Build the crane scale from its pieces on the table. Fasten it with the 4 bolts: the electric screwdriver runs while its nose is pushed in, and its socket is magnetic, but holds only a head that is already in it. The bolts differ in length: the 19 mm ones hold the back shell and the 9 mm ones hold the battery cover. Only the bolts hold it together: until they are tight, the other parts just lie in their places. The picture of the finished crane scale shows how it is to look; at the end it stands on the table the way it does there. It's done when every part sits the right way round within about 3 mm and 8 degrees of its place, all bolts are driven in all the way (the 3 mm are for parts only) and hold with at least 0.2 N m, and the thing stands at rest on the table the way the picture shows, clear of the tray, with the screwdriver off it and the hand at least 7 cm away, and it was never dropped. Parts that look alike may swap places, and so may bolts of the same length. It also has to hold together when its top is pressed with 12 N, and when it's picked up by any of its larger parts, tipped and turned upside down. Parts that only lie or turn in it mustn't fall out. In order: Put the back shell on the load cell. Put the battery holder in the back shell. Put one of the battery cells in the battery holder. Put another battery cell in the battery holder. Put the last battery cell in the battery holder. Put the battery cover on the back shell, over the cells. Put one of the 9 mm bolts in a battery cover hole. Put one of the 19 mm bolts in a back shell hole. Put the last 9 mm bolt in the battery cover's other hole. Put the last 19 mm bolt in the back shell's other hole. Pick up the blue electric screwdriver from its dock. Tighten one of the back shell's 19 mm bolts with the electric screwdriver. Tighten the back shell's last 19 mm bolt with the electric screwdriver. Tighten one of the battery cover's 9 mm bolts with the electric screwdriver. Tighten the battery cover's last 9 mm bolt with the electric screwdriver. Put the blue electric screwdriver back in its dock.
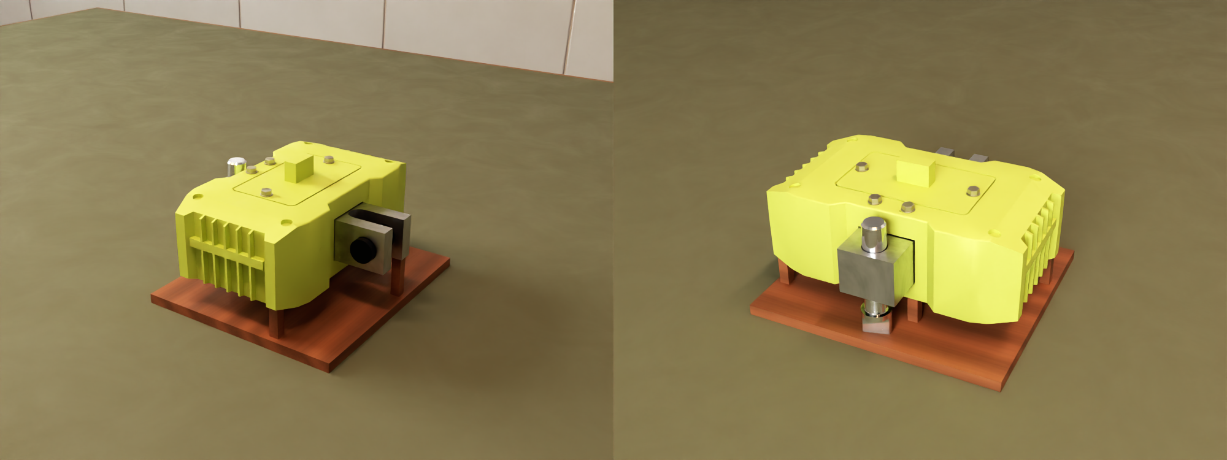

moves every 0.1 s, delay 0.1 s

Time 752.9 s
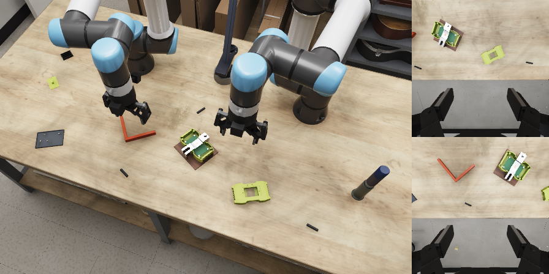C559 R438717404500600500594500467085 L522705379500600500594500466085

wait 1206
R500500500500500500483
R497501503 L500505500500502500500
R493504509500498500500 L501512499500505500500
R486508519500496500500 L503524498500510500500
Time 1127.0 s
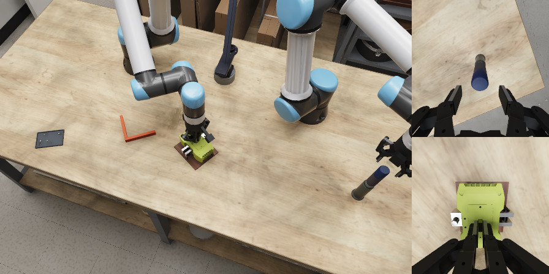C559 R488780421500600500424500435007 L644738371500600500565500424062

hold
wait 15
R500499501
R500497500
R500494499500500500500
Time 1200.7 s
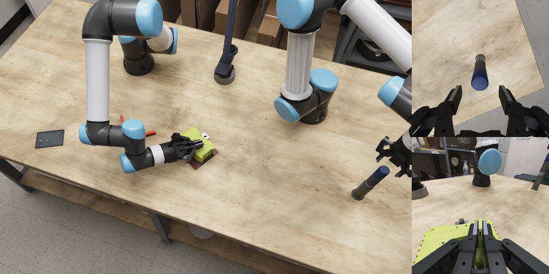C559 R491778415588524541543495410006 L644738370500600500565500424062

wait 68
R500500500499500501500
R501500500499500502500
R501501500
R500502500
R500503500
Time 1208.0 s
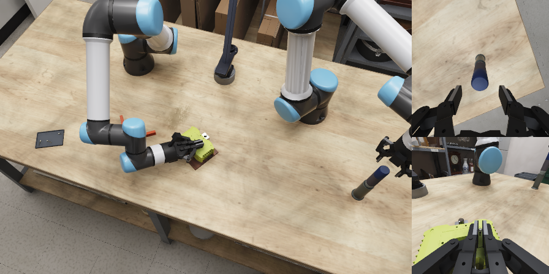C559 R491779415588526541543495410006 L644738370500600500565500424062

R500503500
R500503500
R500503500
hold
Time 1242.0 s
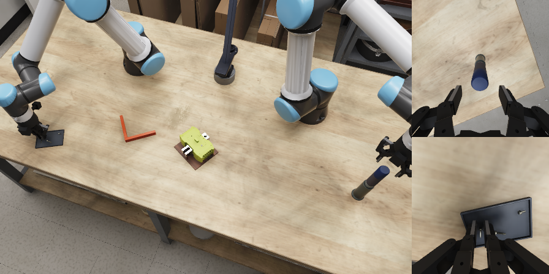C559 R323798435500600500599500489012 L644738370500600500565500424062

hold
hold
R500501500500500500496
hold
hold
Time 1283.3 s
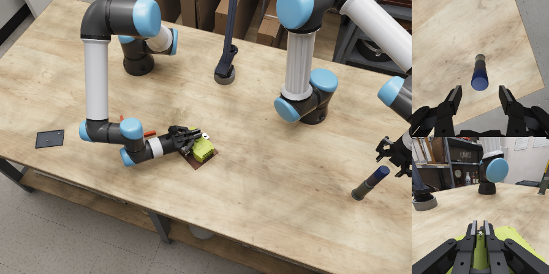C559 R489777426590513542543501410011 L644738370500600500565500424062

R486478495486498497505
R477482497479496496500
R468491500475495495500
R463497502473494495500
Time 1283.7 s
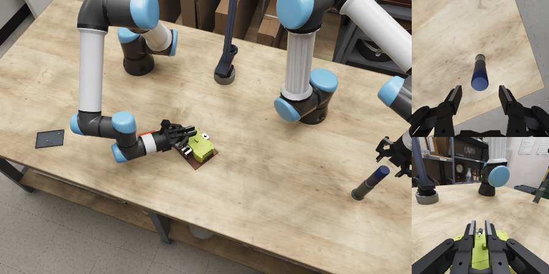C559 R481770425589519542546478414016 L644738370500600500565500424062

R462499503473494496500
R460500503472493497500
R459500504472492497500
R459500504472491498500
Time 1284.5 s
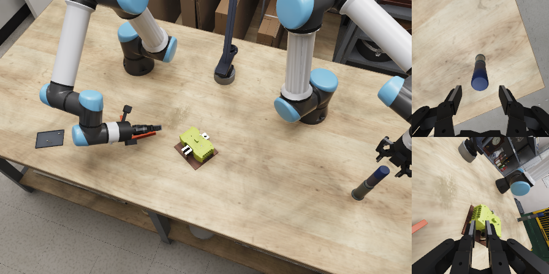C559 R445769428582544535555422471016 L644738370500600500565501424062

R456501504474488502500
R456502505474487503500
R457502505474486504500
R456503505475485505500
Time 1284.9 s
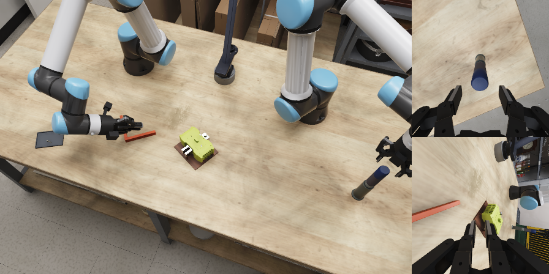C559 R426770430575560528558420513016 L644738370500600500565500424062

R455504504477485506500
R452505504477484507500
R452505505477483508500
R452506505478482509500
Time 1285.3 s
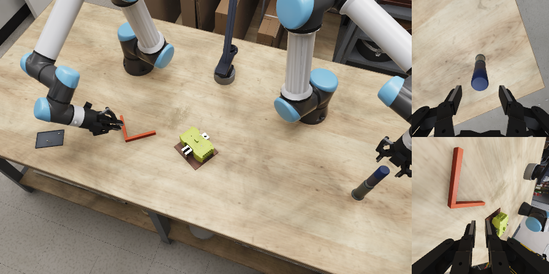C559 R406772432564574520557437553016 L644738370500600500565500424062

R453506505479482510500
R452507505481481511500
R450509505483480513500
R448511505484479514500
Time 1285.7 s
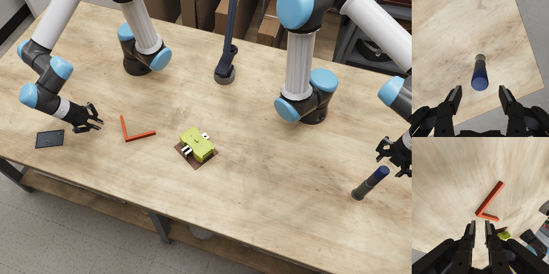C559 R385774435548587511544465582016 L644738370500600500565500424062

R448512504486479514500
R446512504487478515500
R446510503489479516500
R445510504491479517500
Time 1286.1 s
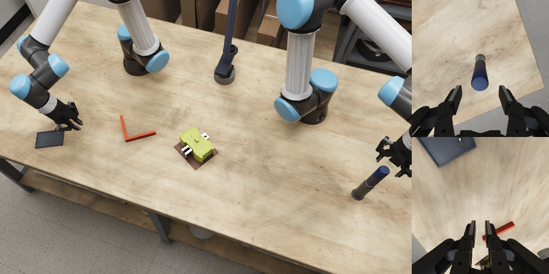C559 R362779437526596504520491598016 L644738370500600500565500424062

R447512505494479517500
R453516505497482516500
R464520503498487512500
R478521502499492507500
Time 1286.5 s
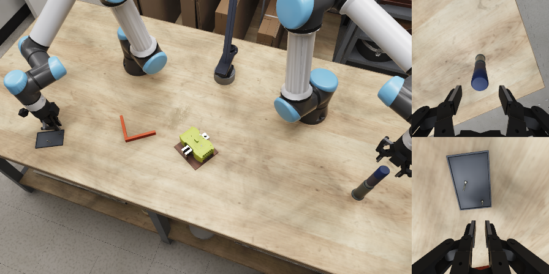C559 R341785439504600501492499600016 L644738370500600500565500424062

R492517500499497504500
R498511499
hold
hold
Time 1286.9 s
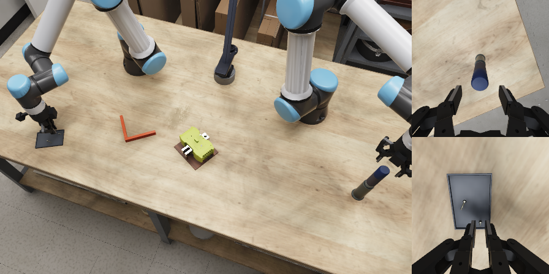C559 R337791439500600500488500599016 L644738370500600500565500424062

R500500500
hold
hold
hold
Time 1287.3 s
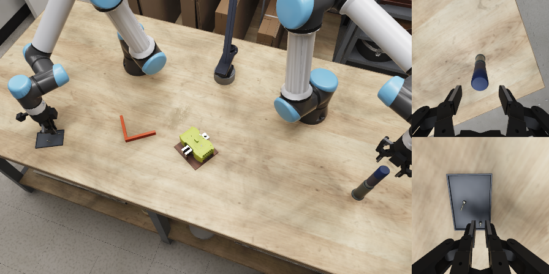C559 R337791439499600500488500599016 L644738370500600500565500424062

hold
hold
hold
hold
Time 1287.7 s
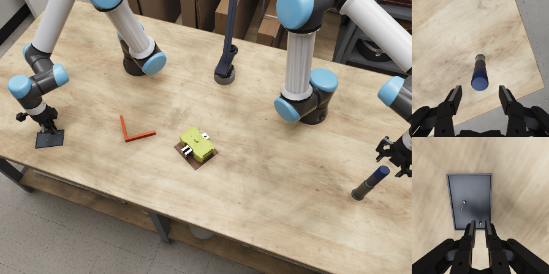C559 R337791439499600500488500599016 L644738370500600500565500424062

hold
hold
hold
hold
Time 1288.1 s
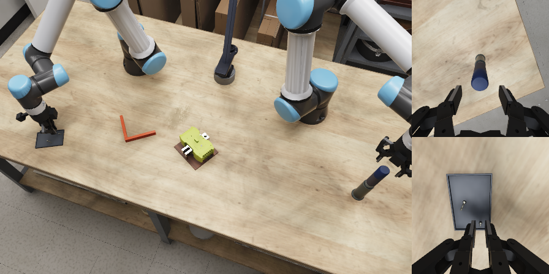C559 R337791439499600500488500599016 L644738370500600500565500424062

hold
hold
hold
hold
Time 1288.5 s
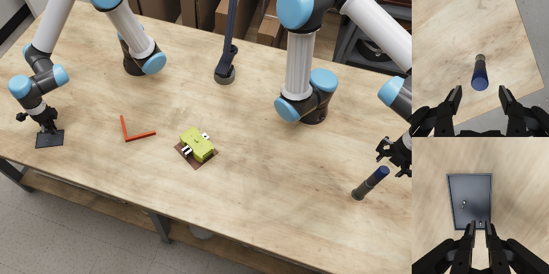C559 R337791439499600500488500599016 L644738370500600500565500424062

hold
hold
hold
hold
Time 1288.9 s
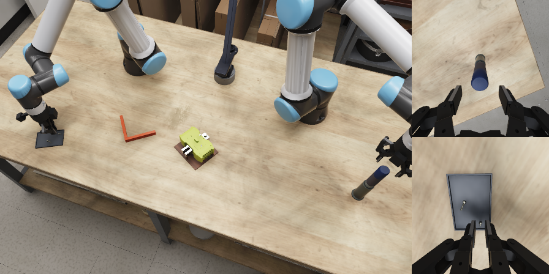C559 R337791439499600500488500599016 L644738370500600500565500424062

hold
hold
hold
hold
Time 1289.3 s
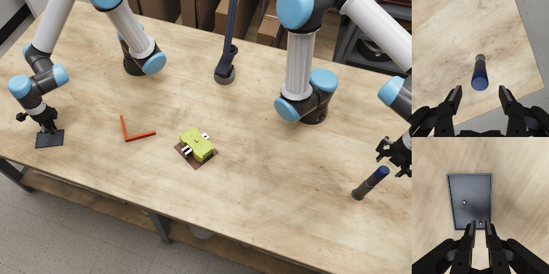C559 R337791439499600500488500599016 L644738370500600500565500424062

hold
hold
hold
hold
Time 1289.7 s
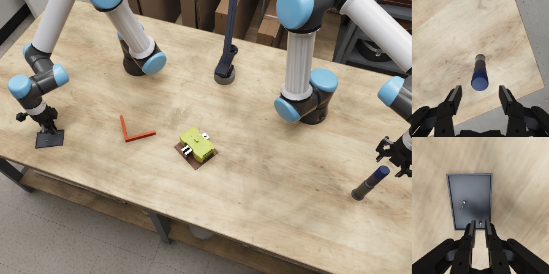C559 R337791439499600500488500599016 L644738370500600500565500424062

hold
hold
hold
hold
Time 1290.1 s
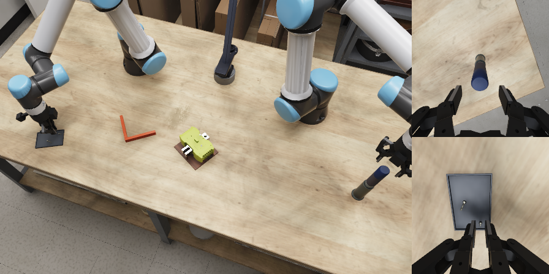C559 R337791439499600500488500599016 L644738370500600500565500424062

hold
hold
hold
hold
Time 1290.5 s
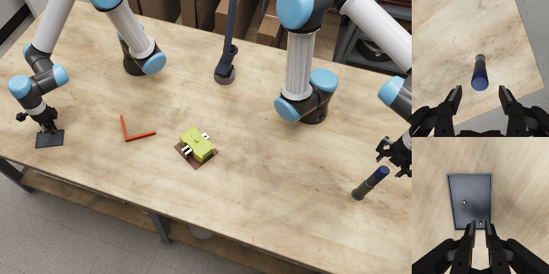C559 R337791439499600500488500599016 L644738370500600500565500424062

hold
hold
hold
hold
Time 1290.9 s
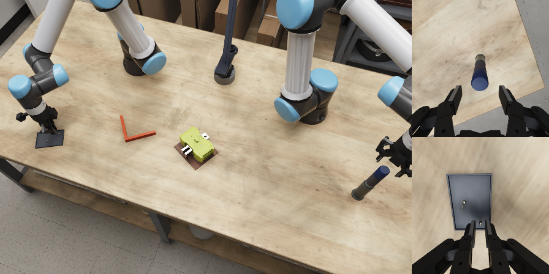C559 R337791439499600500488500599016 L644738370500600500565500424062

hold
hold
hold
hold
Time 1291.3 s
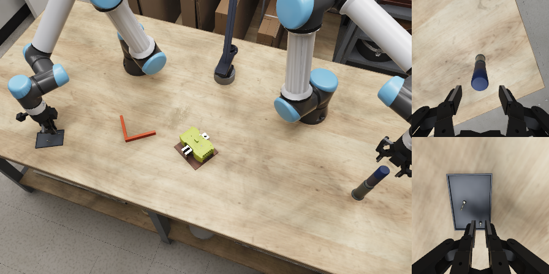C559 R337791439499600500488500599016 L644738370500600500565500424062

hold
hold
hold
hold
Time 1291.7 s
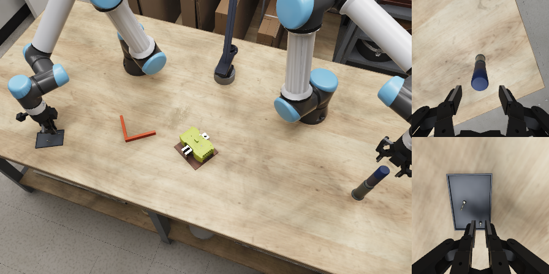C559 R337791439499600500488500599016 L644738370500600500565500424062

hold
hold
hold
hold
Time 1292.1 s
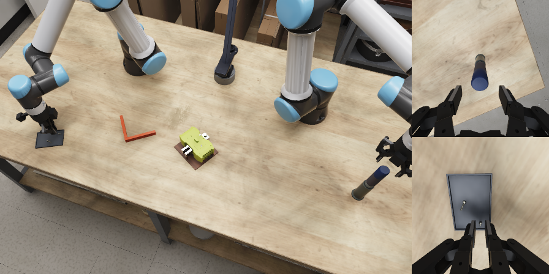C559 R337791439499600500488500599016 L644738370500600500565500424062

R501502500500500500494
R501505500
R502509500
R502512500
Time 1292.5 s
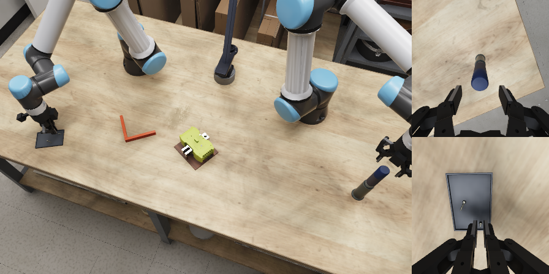C559 R337793439499600500488500599010 L644738370500600500565500424062

R501512500
R501511500
R500507500
R500503500
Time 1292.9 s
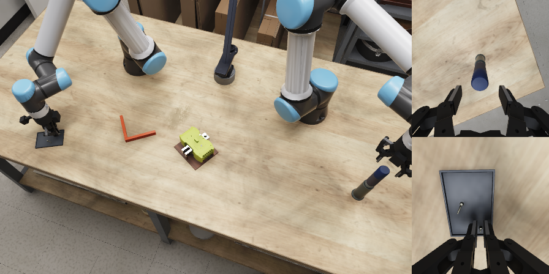C559 R337797439499600500488500599010 L644738370500600500565500424062

hold
hold
R500501500500500500495
R500501500500500500495
R500501500500500499494
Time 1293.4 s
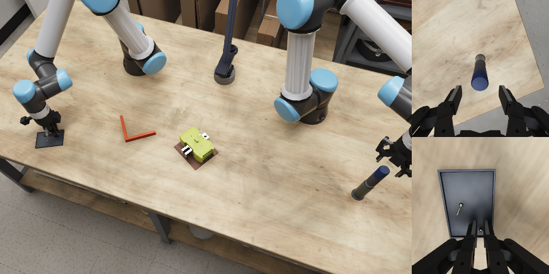C559 R337797439499600500488500599006 L644738370500600500565500424062

hold
hold
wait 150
R500497500
R500490500
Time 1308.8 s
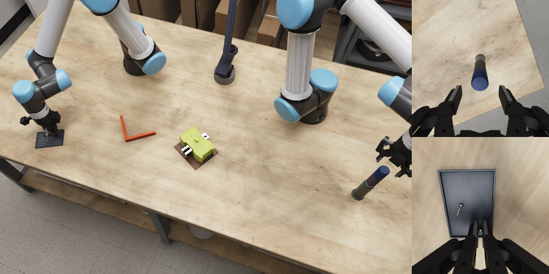C559 R337797439500600500488500599006 L644738370500600500565500424062

R502480500501502499500
R505472500502508495500
R514472499503513491500
R531480498503516488500
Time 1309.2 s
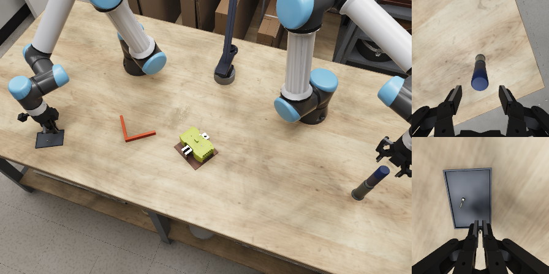C559 R339788439505600501496499600006 L644738370500600500565500424062

R545487497505519487500
R553489496508521486500
R556488496511523485500
R556488495513523486500
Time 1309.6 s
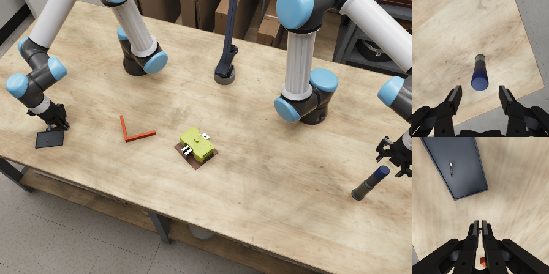C559 R359782438524597506524488596006 L644738370500600500565500424062

R555488494515522487500
R554489494517522487500
R554490495518522488500
R553492495519521490500
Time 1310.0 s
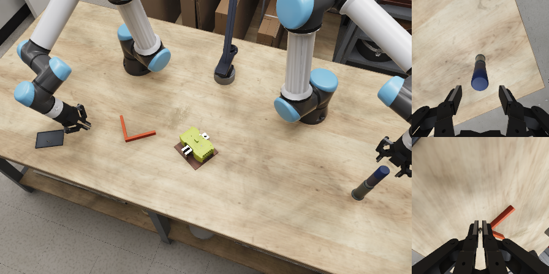C559 R383777436544588515550462578006 L644738370500600500565500424062

R552493494521520491500
R551494493523519493500
R550493493524518494500
R550493495525518495500
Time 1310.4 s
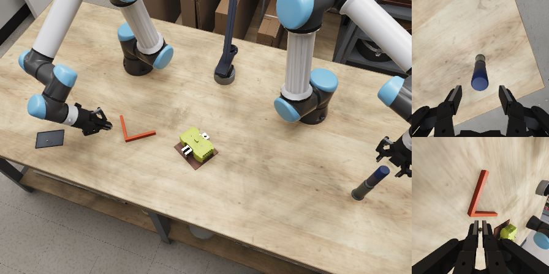C559 R405774433559576526563436545006 L644738370500600500565500424062

R549493496525517497500
R549495497526516498500
R549496496526515499500
R549497497527514500500
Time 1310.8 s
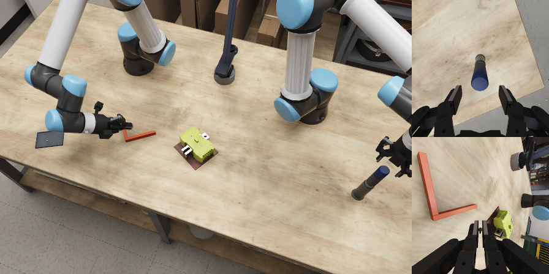C559 R426772431569562537566425502006 L644738370500600500565500424062

R548498497528513501500
R547499496527513502500
R546500495528512503500
R545499495528511504500
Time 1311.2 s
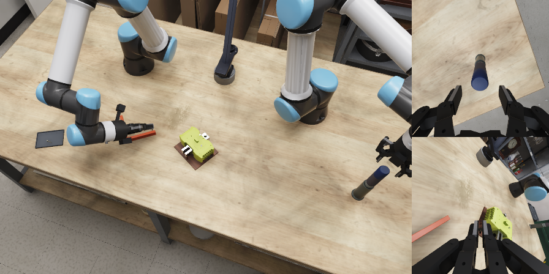C559 R447770430575548546565435460006 L644738371500600500565500424062

R545499496528510505500
R545499496528509506500
R545500496528508506500
R543501496528508507500
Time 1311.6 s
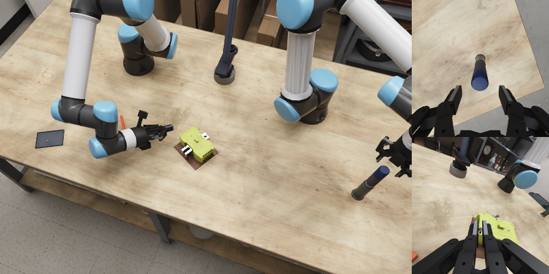C559 R467770428578534552562465430006 L644738370500600500565500424062

R536505497523506506500
R525512498515504504500
R514517498508503502500
R506518499
